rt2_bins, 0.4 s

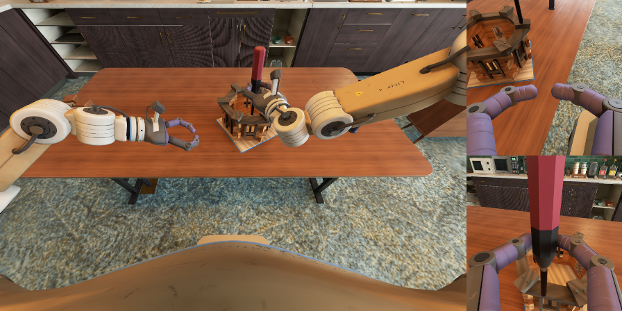R 567 -74 342, 96 24 -15, 24 -97 -3, 23, tips 0 -20 146, 0 19 146. L 421 113 269, 36 -79 -50, -91 -41 0, 15, tips 0 16 130, 0 -15 130. Base. Head 0 55. Camera 92 1 629, 57 0 -82, 0 -100 0

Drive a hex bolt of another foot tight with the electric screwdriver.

0 153 87 119 129 128 92 239 128 128 128 128 128 128 128 128 128 128 128 128 225 128 128 128 128 128 128 128 128 128 128 128
